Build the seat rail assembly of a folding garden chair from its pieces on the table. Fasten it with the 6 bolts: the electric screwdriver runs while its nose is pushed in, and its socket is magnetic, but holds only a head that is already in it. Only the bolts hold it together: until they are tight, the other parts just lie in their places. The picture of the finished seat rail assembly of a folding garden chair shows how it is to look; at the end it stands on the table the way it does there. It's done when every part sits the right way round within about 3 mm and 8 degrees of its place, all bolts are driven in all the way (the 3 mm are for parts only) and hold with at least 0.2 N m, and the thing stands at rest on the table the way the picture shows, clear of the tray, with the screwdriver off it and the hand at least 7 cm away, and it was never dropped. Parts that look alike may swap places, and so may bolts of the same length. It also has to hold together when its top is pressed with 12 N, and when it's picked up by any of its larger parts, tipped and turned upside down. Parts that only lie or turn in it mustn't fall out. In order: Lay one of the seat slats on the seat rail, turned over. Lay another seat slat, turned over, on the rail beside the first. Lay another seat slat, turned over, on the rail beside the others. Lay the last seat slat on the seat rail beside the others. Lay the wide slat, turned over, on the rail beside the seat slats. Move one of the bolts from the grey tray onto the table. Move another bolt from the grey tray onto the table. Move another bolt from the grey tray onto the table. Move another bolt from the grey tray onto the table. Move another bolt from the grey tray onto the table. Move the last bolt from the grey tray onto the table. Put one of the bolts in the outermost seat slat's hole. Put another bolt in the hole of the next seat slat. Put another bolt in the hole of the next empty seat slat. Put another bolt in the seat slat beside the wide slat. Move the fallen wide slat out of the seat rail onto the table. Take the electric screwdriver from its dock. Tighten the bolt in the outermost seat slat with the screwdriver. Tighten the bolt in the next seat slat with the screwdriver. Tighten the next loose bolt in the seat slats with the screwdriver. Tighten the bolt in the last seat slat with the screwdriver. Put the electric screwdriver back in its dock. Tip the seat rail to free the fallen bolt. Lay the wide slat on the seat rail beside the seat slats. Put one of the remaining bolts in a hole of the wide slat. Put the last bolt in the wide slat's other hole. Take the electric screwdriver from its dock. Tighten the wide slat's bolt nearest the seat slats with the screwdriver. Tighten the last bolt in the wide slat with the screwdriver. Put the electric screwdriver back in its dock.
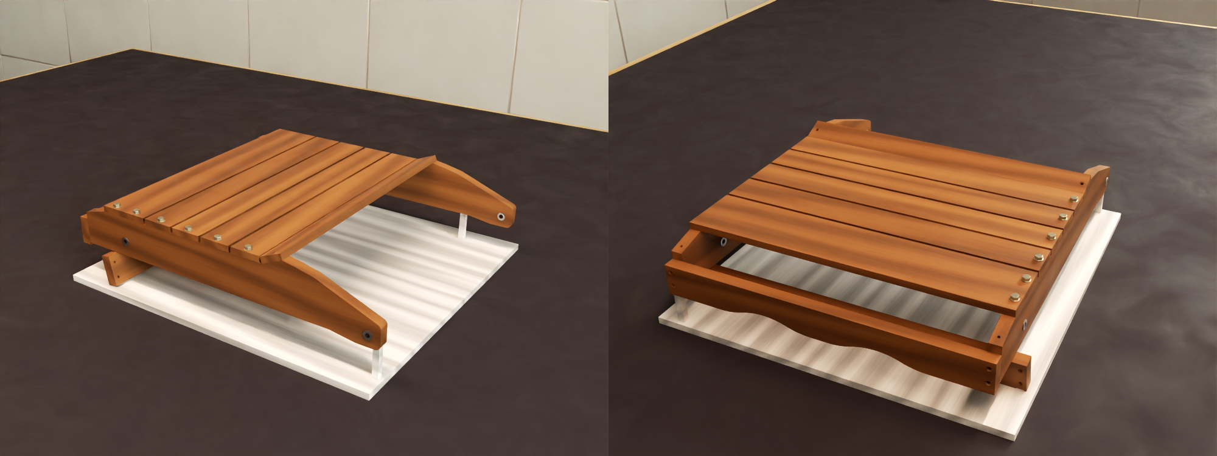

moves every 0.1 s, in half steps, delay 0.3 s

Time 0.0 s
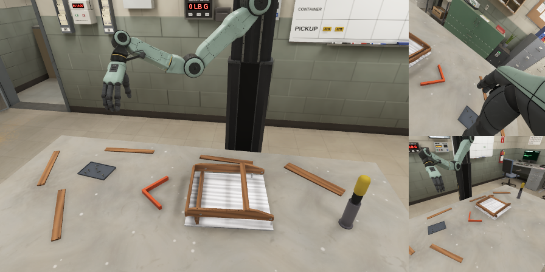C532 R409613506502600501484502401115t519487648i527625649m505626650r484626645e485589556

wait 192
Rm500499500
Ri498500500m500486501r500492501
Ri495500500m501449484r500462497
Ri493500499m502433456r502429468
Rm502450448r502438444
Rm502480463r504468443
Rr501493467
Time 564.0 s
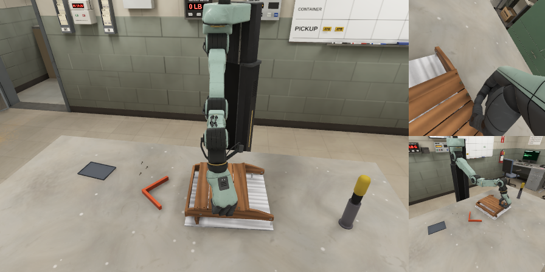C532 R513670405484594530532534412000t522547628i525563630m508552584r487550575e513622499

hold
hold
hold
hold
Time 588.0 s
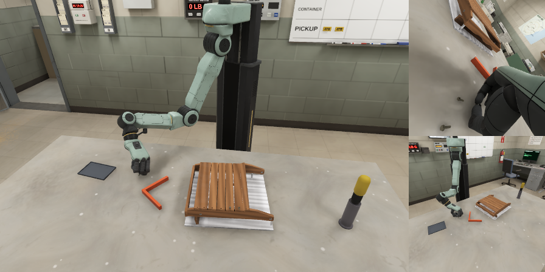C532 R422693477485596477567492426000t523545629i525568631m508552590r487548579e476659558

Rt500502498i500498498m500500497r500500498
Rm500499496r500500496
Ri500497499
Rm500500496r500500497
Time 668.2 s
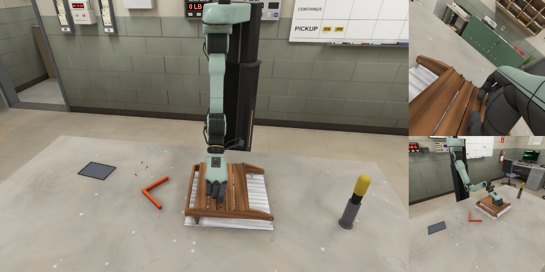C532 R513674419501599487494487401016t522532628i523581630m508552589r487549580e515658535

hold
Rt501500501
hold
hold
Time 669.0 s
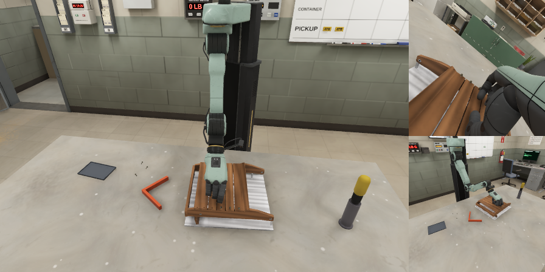C532 R513674419501599487494487401016t523532629i523581630m508552589r487549580e515658535

R482476501
R487486500
R494494501
hold
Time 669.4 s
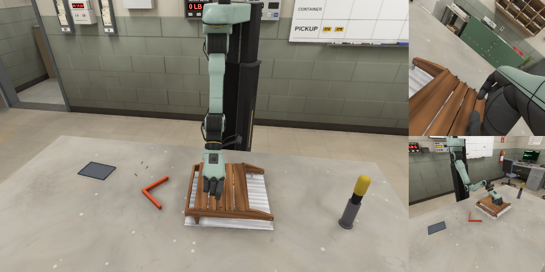C532 R510669420501599487494487401016t523532629i523581630m508552589r487549580e514657533

hold
hold
hold
hold
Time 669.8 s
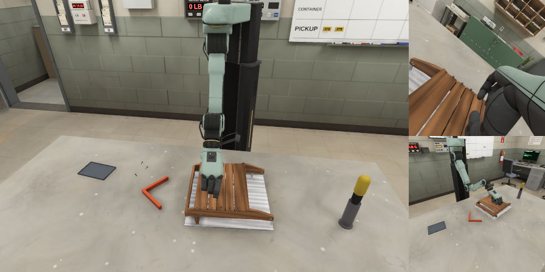C532 R509668420501599487494487401016t523532629i523581630m508552589r487549580e513657533

hold
hold
hold
hold
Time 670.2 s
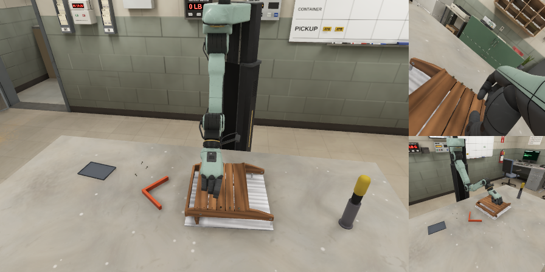C532 R509668420501599487494487401016t523532629i523581630m508552589r487549580e513657533

hold
hold
hold
hold
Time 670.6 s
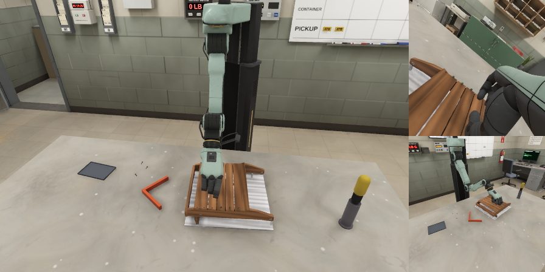C532 R509668420501599487494487401016t523532629i523581630m508552589r487549580e513657533

hold
hold
hold
hold
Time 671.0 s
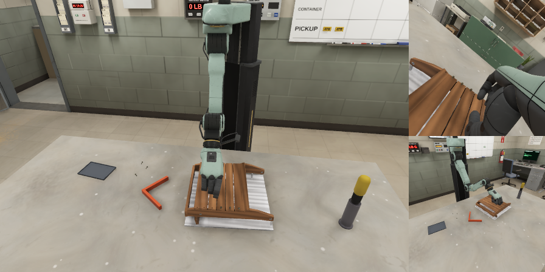C532 R509668420501599487494487401016t523532629i523581630m508552589r487549580e513657533

hold
hold
hold
hold
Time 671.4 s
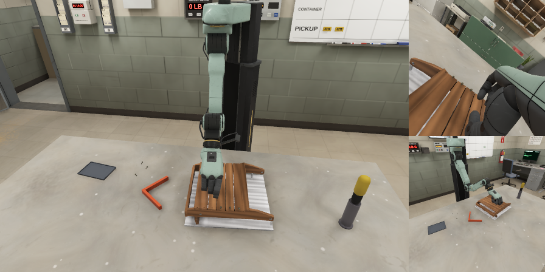C532 R509668420501599487494487401016t523532629i523581630m508552589r487549580e513657533

hold
hold
hold
hold
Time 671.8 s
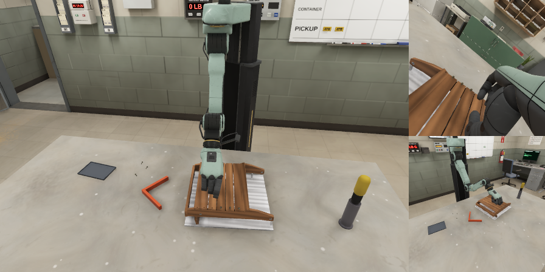C532 R509668420501599487494487401016t523532629i523581630m508552589r487549580e513657533

hold
hold
hold
hold
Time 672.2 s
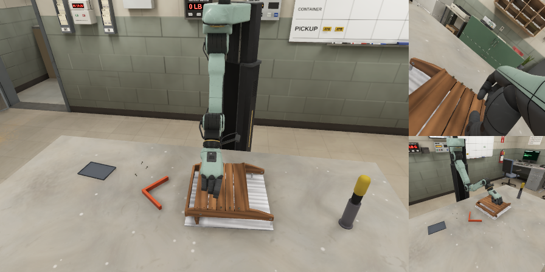C532 R509668420501599487494487401016t523532629i523581630m508552589r487549580e513657533

hold
hold
hold
hold
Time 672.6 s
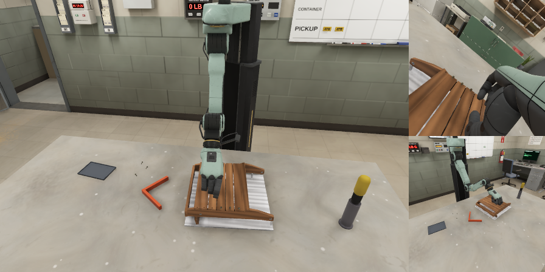C532 R509668420501599487494487401016t523532629i523581630m508552589r487549580e513657533

hold
hold
hold
hold
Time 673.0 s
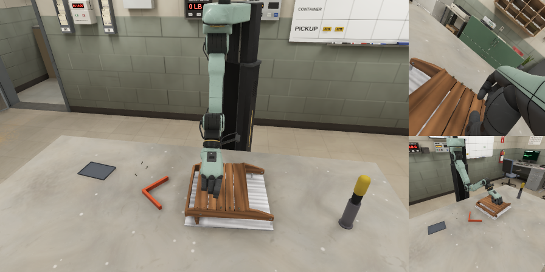C532 R509668420501599487494487401016t523532629i523581630m508552589r487549580e513657533

Rt500501500
R492496507502498501500t499505500i500497501
R478492518500494503500i500496501
R457488535499490504500i500495500
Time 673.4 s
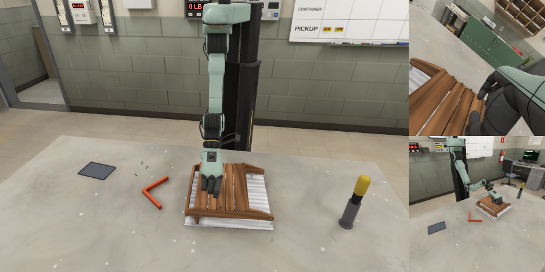C532 R509668420501599487494487401016t523532629i523581630m508552589r487549580e513657533

R437484550499484504500t500502500i501495500
R428484561499480504500
R423490564499478507500t500502500
R422494566501478508500t500502500i500499500
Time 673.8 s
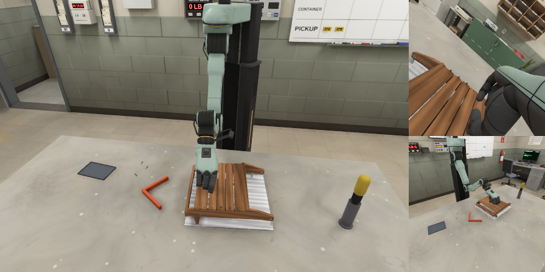C532 R502666425499599487500487401009t522536629i523576631m508552589r487549580e511658535

R422496566499478507500t500500499
R419498566499478507500t501502498i501495498m499500499r500500499
R418502567499478507500t501507496i501491496m500500496r500500496
R419502566499478507500t500501500i500501500m500500499r500499500
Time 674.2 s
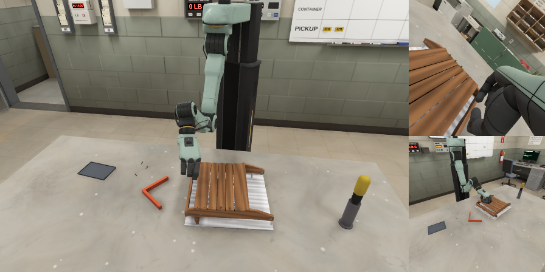C532 R485663439496599485517486403005t522539629i524573631m508552589r487549580e503661542

R419502566501480508500m500500502r500500501
R419500566501480508500i499505502r500500502
R419500566499480507500t500499501
R419500566498480509500
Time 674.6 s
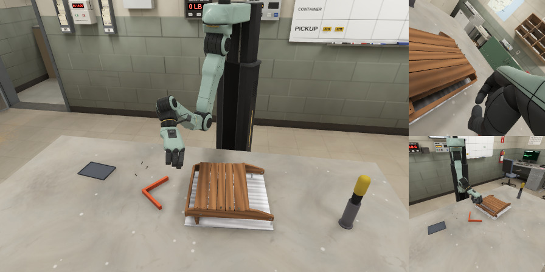C532 R467663454493598482534485407000t523542627i525569629m508552587r487548578e495663549

R419500566498480509500
R419506566498480509500
R422516566498480509500
R424530562499482507500
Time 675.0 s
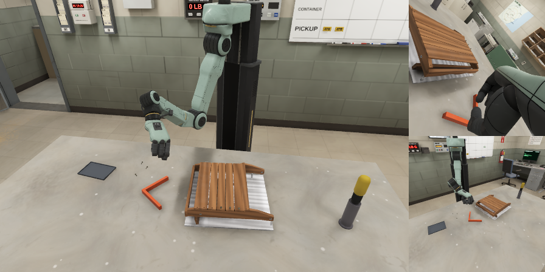C532 R449663468489597478549486414003t522540628i524572630m508552589r487548579e487663554

R428542561501482508500
R435556556502482507500
R441566548503482505500
R450568540505484504500
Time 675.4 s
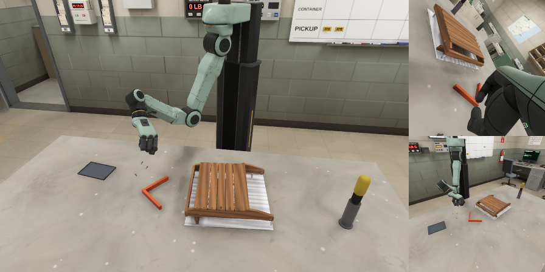C532 R432668482487596474562487423003t522540629i524572630m508552589r487548579e479661560

R459562532505488504500
R471548523505492504500
R483530512503494502500
R491516505
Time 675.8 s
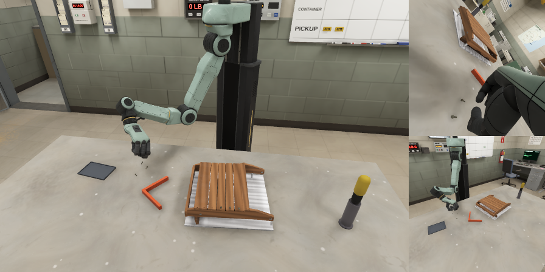C532 R421680491488596473572490431003t522540629i524572630m508552589r487548579e474660563

hold
hold
hold
hold
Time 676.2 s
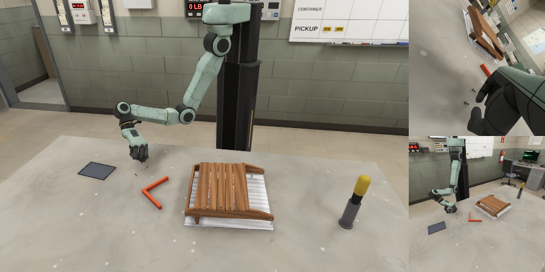C532 R417688495488596475575492435003t522540629i524572630m508552589r487548579e472659564

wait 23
R502500501
R507506508500498500500
R511512512
R513518513
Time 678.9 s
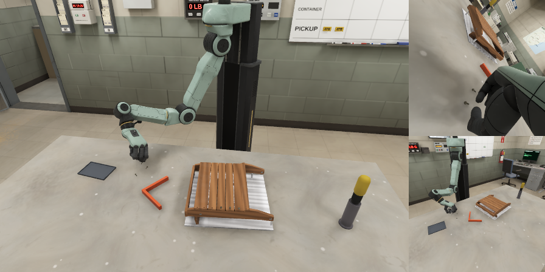C532 R417688495488596475575492434003t522540629i524572630m508552589r487548579e472659564

R510522510
R506518505
R503512502
R502508501
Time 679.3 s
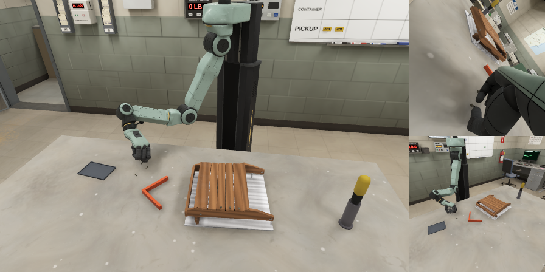C532 R419691497488596475576492435003t522540629i524572630m508552589r487548579e474661566

hold
hold
hold
Rt500501501i500499500
Rt500504501i500496501
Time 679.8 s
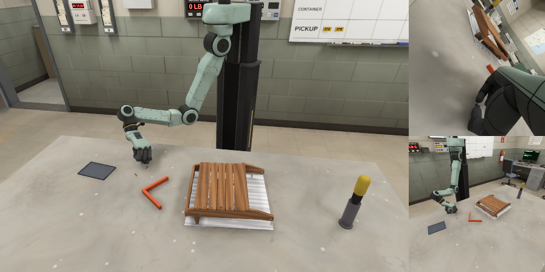C532 R419693498488596475576492435003t522540628i524572630m508552589r487548579e476661566

Rt500505500i500495500
Ri501495500
Rt500503500i501495500
Rt500503500i500495500
Rt500503500i500495500
Rt500499500i500499500
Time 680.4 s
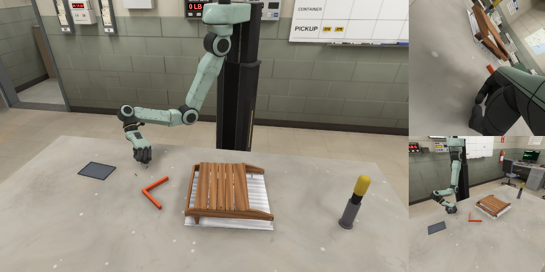C532 R420693498488596475576492435000t522545628i524568631m508552589r487548579e476662566

Rt501501499i501498499m500500499r500500499
Rt501502498m500500496r500500497
R500502500i500497499r500500496
R499500502m500500496
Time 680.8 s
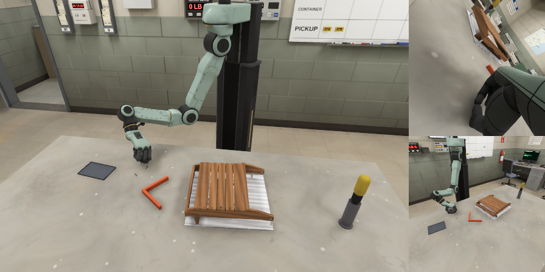C532 R420693498488596475576492435000t522546629i525566631m508552589r487548579e476661566

R499496502m500500496r500500497
R500492500r500501497
R500490500m500500498
R500490500
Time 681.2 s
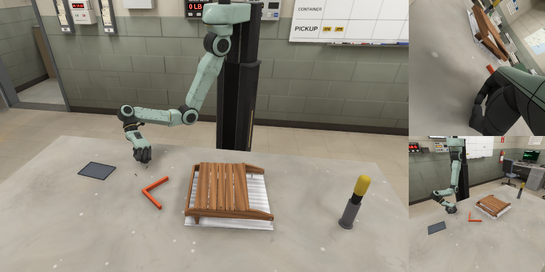C532 R420693498488596475576492435000t522546629i525565631m508553585r487548576e476662566

R498490499m500500499
R498492499t500503499
hold
R500498500
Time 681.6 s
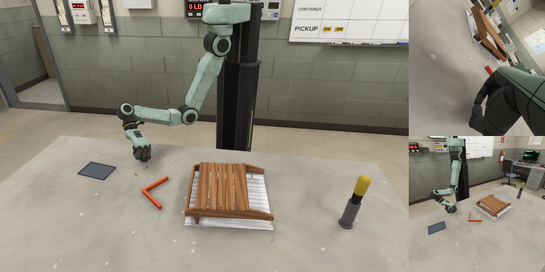C532 R419691498488596475576492435000t522546628i525564631m508553582r487549573e475661566

hold
hold
hold
hold
hold
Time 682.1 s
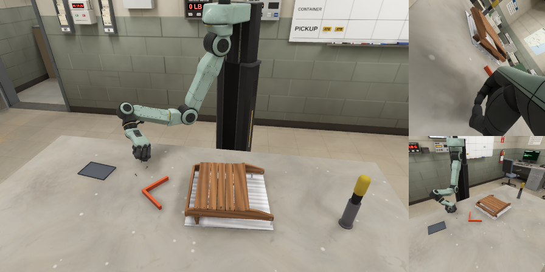C532 R419690498488596475576492435000t522546629i525565631m508553581r487549573e475661566

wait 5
R501496498
R508484493500502500500t500502499i500499499
R518470484499506502500m500500501
R529450470498510503500r500500501
R538434459498512503500m500500502
R546432452500512503500
R552440444502512501500r500500501
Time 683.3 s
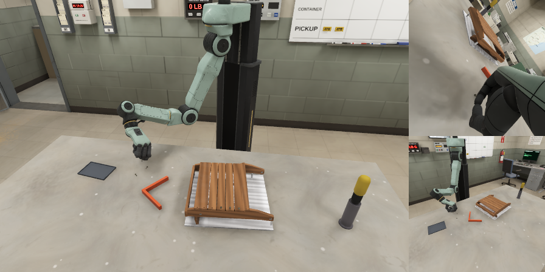C532 R421687496487596475574493433000t522546628i525565631m508553581r487549573e476661566

R557448435504512501500m500500501
R558458431507512501500t500501500
R562470429510510500500
R566482427512508497500m500500501
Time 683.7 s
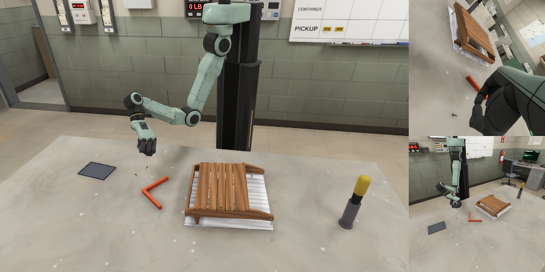C532 R431673485482596476568495427000t522546628i525565631m508553583r487549574e479662561

R564492426515508497500r500500501
R564498426514508498500
R566498424514508498500
R566498424514508498500
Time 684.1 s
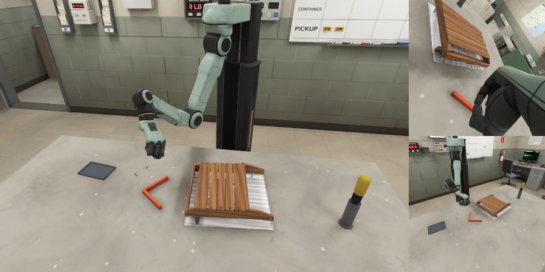C532 R443666472480597485562501421000t522546629i525565630m508552584r487549574e482659550

R566500424511508499500
R564500426511510499500
R564498426511510499500
R567498426510510500500
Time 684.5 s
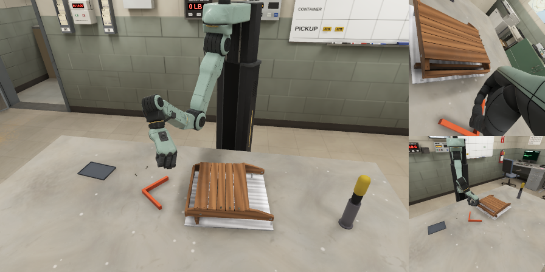C532 R459665454481598500556511418000t522546629i525565630m508552584r487549575e487654537

R567498426509512502500
R566500424509512502500t501501499
R566502424507512501500
R563504425507512501500
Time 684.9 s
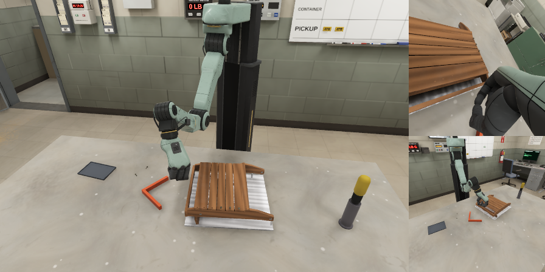C532 R472665440482598510550518416000t522546629i525565630m508552584r487549575e493647524

R562504426509510502500
R562506429507510501500
R554508436504510501500
R541506448504508501500
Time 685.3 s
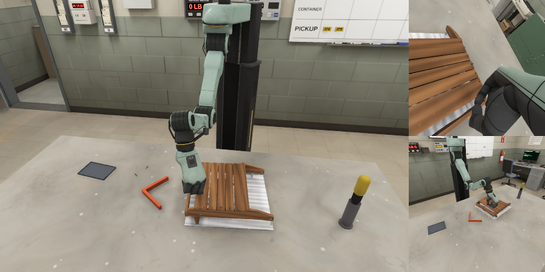C532 R488666421483596522541527413000t522546629i525565630m508552584r487549575e500637511

R527504466
R515504481500502500500
R505502494
hold
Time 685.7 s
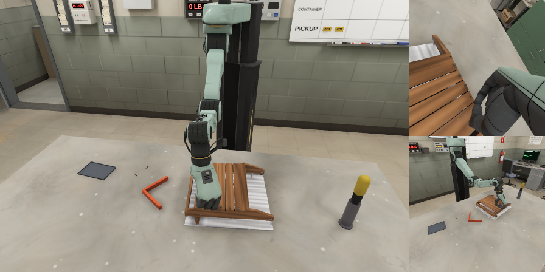C532 R501667408483594530534534412000t522546628i525565630m508552584r487549575e507623499

R497502500497500500500
hold
hold
hold
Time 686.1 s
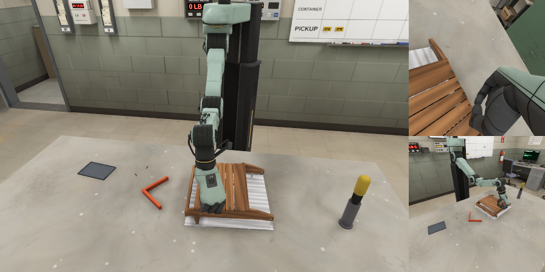C532 R503667405483594530533534412000t522546628i525565630m508552584r487549575e508620498

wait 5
Rt500501500
hold
hold
hold
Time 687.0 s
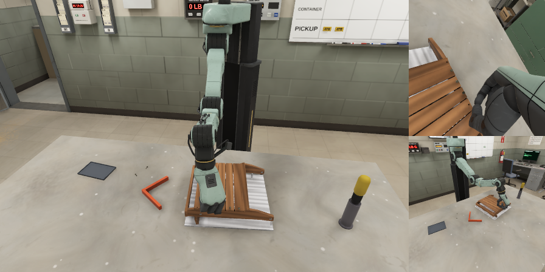C532 R503668405483594530533534412000t522546628i525565630m508552584r487549575e508620498

hold
hold
Ri500499500
hold
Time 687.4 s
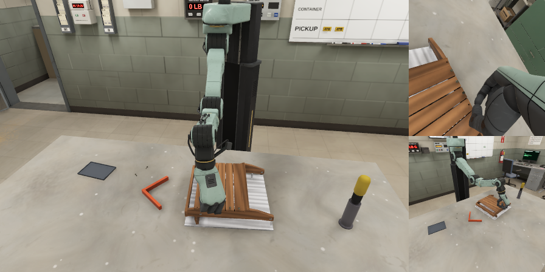C532 R503668405483594530533534412000t522546629i525565630m508552584r487549575e508620498

hold
hold
hold
hold
hold
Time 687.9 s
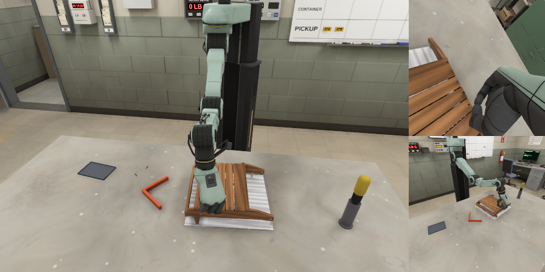C532 R503668405483594530533534412000t522546629i525565631m508552584r487549575e508620498

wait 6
Rt499502499
hold
hold
hold
Rt501501499
hold
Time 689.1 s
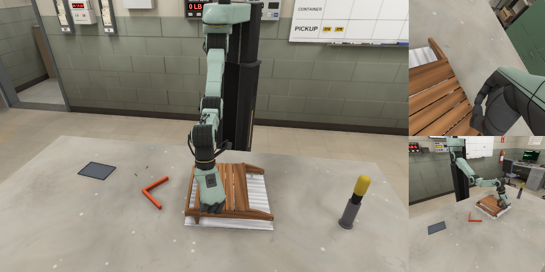C532 R503668405483594530533534412000t521547629i525565631m508552584r487549575e508620498

hold
hold
R503502502
R507506503
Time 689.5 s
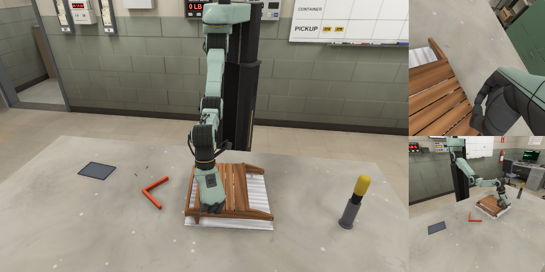C532 R503668405483594530533534412000t522546629i525565631m508552584r487549575e508620498

R510510503
R510510503
R505508504
R502508501
hold
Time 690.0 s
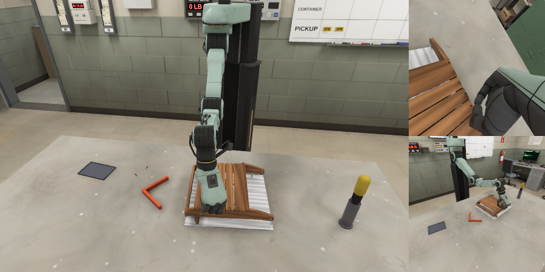C532 R504669406483594530533534412000t522546628i525565631m508552584r487549575e509621499

hold
hold
hold
R499500502
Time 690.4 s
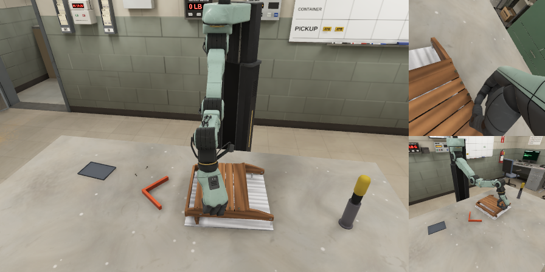C532 R505671406483594530533534412000t522546628i525565631m508552584r487549575e509622499

R499502502
R500506500i500498499
R500506500501500498500
hold
hold
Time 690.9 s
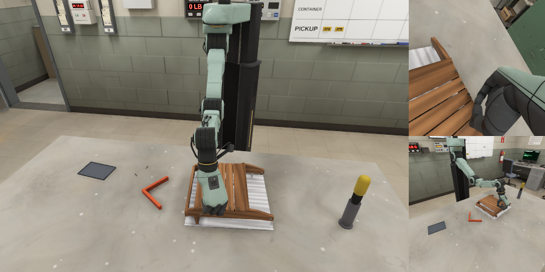C532 R505671406483594530533534412000t522546628i525565631m508552584r487549575e509623499

hold
hold
R500500500
R500502500
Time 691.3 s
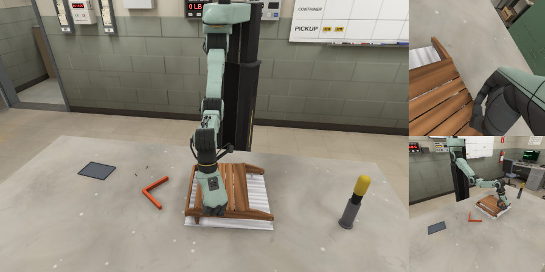C532 R505672406484594530533534412000t522546628i525564630m508552584r487549575e509622499

R500504500
hold
hold
hold
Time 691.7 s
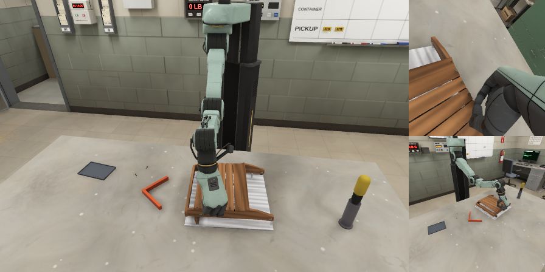C532 R505672406484594530533534412000t522546628i525564630m508552584r487549575e509622499

hold
hold
Rt500501500
Rt500499500i500501500
